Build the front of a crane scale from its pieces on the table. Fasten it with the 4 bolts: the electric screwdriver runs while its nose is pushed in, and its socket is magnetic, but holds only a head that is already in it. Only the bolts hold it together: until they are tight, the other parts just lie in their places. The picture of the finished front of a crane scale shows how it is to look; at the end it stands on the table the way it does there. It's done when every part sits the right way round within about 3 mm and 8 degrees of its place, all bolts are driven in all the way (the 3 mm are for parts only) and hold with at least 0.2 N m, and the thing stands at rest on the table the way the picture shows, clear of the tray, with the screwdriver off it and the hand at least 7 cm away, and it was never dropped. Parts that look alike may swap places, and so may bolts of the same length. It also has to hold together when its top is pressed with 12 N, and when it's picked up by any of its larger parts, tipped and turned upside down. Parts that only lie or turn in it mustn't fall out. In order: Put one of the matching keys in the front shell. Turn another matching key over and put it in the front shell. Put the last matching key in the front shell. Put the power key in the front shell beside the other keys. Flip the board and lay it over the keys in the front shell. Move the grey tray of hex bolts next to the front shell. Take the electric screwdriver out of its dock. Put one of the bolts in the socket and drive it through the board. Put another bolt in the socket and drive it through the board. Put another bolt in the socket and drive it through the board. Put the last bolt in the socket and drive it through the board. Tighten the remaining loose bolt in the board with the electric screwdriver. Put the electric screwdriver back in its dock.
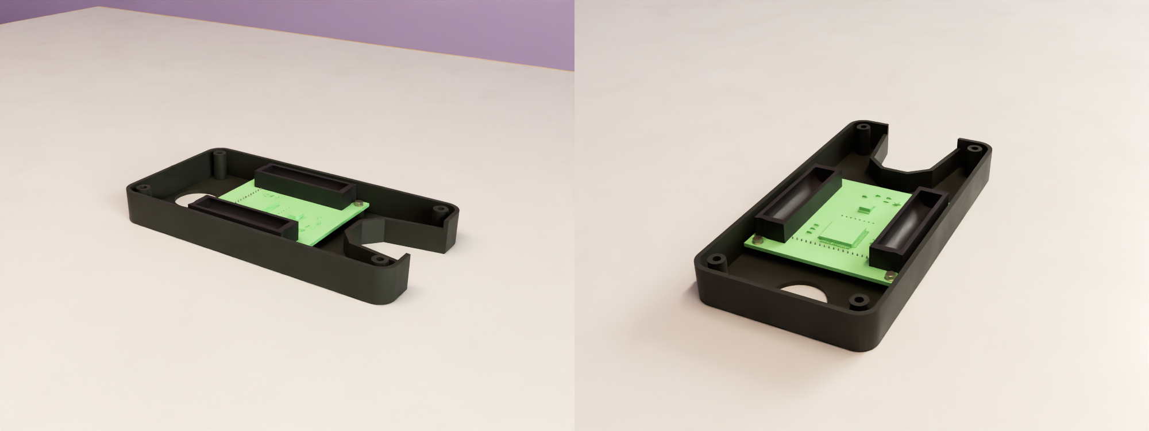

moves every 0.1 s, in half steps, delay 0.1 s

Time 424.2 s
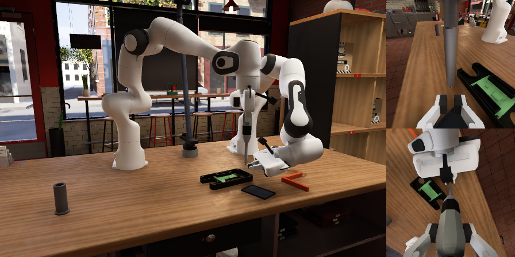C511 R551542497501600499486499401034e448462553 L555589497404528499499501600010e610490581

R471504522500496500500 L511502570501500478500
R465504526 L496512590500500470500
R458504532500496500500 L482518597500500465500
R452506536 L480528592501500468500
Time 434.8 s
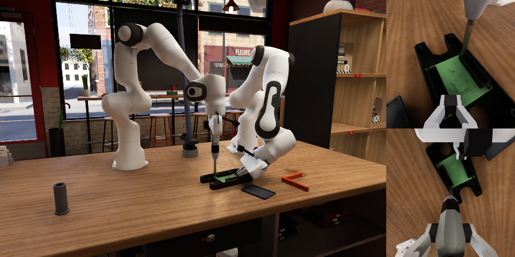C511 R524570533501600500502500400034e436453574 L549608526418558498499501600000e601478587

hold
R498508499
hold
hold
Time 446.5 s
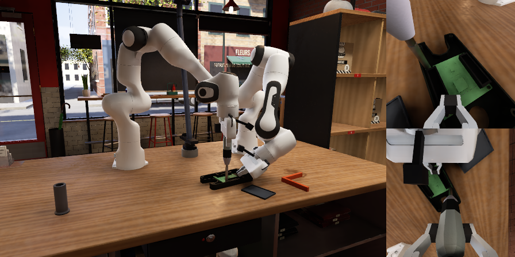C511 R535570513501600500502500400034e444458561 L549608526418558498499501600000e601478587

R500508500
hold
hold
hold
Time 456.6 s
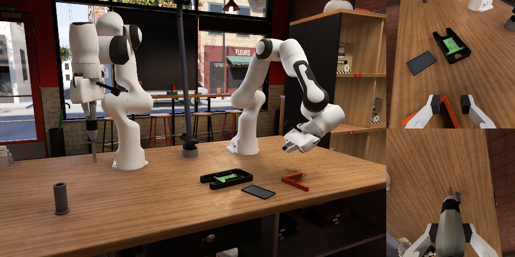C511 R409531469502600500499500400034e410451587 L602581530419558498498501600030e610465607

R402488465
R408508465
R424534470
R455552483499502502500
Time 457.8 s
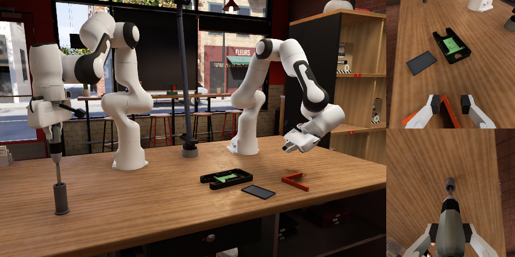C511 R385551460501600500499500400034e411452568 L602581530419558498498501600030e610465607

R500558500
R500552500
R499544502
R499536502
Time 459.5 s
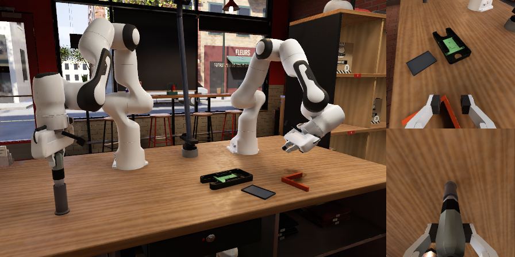C511 R385572460501600500499500400034e414456554 L602581530419558498498501600030e610465607

hold
hold
hold
R498502499500500500522
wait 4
R501500503
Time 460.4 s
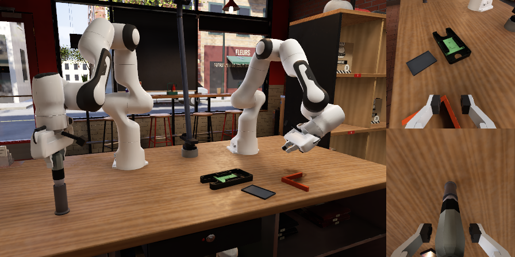C511 R385572460501600500499500400056e414456554 L602581530419558498498501600030e610465607

R501498503
R500492500
R500486500
R500478500
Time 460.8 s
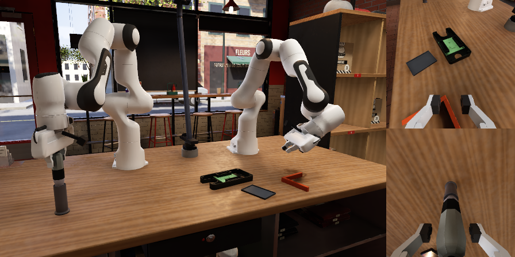C511 R385572461501600500499500400056e413456555 L602581530419558498498501600030e610465607

R500472500
R499462497
R501454498
R499446497
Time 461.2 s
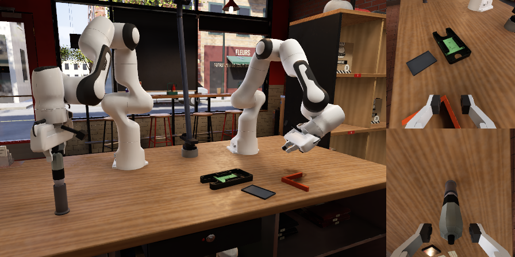C511 R385566460501600500499500400056e413454558 L602581530419558498498501600030e610465607

R501446498
R501454498
R502464501
R502474501
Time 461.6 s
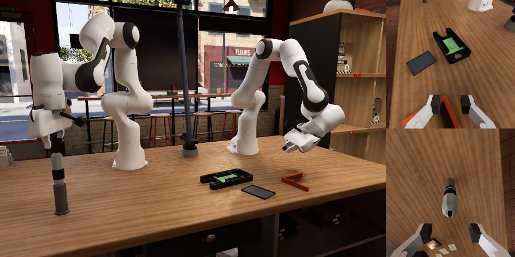C511 R385555460501600500499500400056e412453565 L602581530419558498498501600030e610465607

R500482500
R500494500
hold
hold
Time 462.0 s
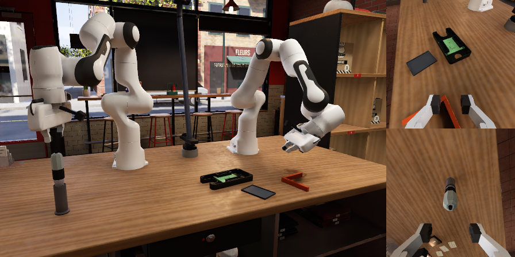C511 R385551460501600500499500400056e411452567 L602581530419558498498501600030e610465607

hold
hold
hold
hold
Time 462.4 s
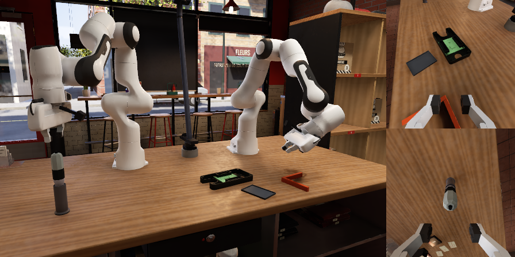C511 R385551460501600500499500400056e411452567 L602581530419558498498501600030e610465607

hold
hold
hold
hold
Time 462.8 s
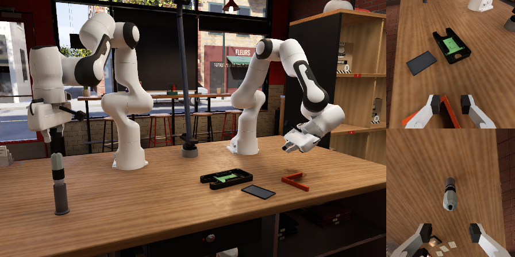C511 R385551460501600500499500400056e411452567 L602581530419558498498501600030e610465607

done
